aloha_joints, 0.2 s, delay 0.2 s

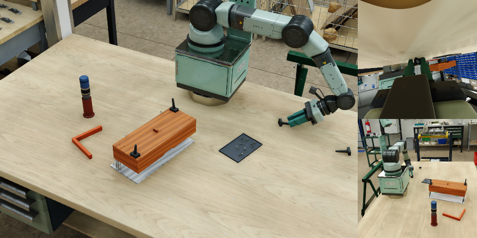R joints -92 84 2 61 -20 91 -12, 50 385 20, 35 -76 -54, 91 42 0, 20. Camera 1664 733 1239, -70 -38 -61, -47 88 0
[-1.601, 1.461, 0.029, 1.059, -0.345, 1.596, -0.203, 0.21]

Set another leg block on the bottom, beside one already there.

[-1.599, 1.467, 0.030, 1.055, -0.345, 1.592, -0.203, 0.21]
